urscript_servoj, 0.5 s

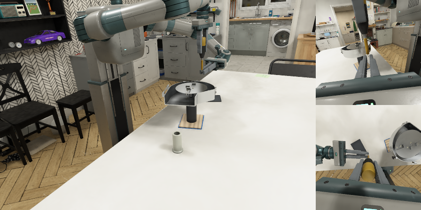R joints 100 -10 -86 90 -80 92 -67, 456 206 327, -1 1 -100, -22 -98 -1, 36. L joints 52 67 -80 100 -19 63 -110, 458 218 201, -18 -97 -15, -98 18 0, 10. Torso joints 742. Base. Camera 925 -927 563, -52 74 -42, 83 55 -8
servoj([1.7416, -0.1695, -1.5058, 1.5697, -1.4033, 1.5991, -1.1716]) # right
rq_move(183) # right
servoj([0.9121, 1.1656, -1.4023, 1.7413, -0.3235, 1.1019, -1.9231]) # left
rq_move(235) # left
set_torso([0.742])
set_base([0.000, 0.000, 0.0000])

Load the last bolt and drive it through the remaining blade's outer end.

servoj([1.7704, -0.1726, -1.4786, 1.5534, -1.3749, 1.6246, -1.1782]) # right
rq_move(203) # right
set_base([0.000, 0.000, 0.0004])
